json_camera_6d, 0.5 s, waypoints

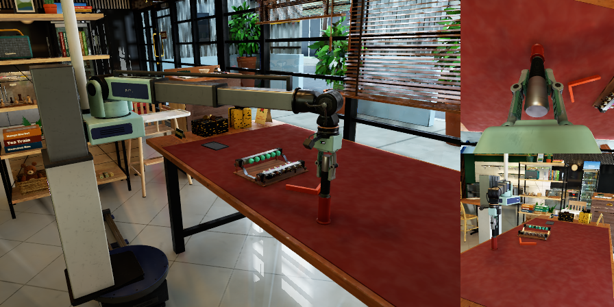R 307 65 1119, 4 95 31, -66 -21 72, 29. Base. Camera 593, -4 -95 -31
{"arm": {"position": [0.307, 0.065, 1.119], "rotation": [-0.750, 0.232, -0.620, -0.660, -0.205, 0.722], "gripper": 0.029}, "base": [0.000, 0.000, 0.000]}

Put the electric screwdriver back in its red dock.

{"arm": {"position": [0.307, 0.060, 1.118], "rotation": [-0.750, 0.232, -0.620, -0.660, -0.204, 0.723], "gripper": 0.046}, "base": [0.000, 0.000, 0.000]}
